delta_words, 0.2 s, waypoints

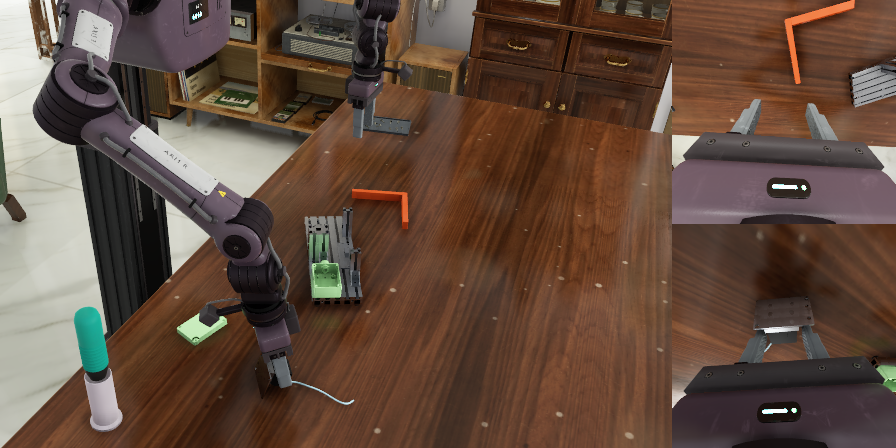R -55 841 858, 18 98 5, -26 0 97, 50. L 94 701 1506, 0 100 -1, -37 -1 -93, 64. Base. Camera 873, 2 54 84, 100 -4 0

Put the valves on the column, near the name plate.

R right 0 tipaway 0 close 40 L right 0 tipaway 0 B500500500
